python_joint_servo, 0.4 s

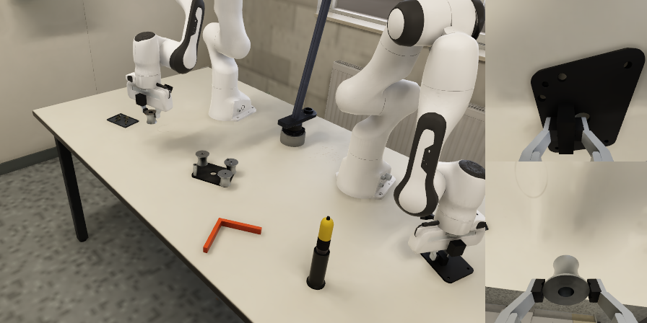R joints -7 -3 14 156 2 27 -6, 460 -307 143, 0 0 -100, -21 98 0, 49. L joints -51 20 -10 156 40 5 -40, 184 709 21, 0 0 -100, -87 49 0, 16. Camera 1164 944 818, -58 -62 -53, -74 67 4
right.servo_j([-0.115, -0.053, 0.251, 2.719, 0.033, 0.466, -0.104])
right.gripper.move(0.049)
left.servo_j([-0.889, 0.350, -0.182, 2.719, 0.703, 0.095, -0.693])
left.gripper.move(0.016)

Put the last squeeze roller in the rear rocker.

right.servo_j([0.007, 0.001, 0.362, 2.642, 0.006, 0.494, -0.063])
right.gripper.move(0.039)
left.servo_j([-0.880, 0.349, -0.191, 2.719, 0.696, 0.101, -0.687])
left.gripper.move(0.000)
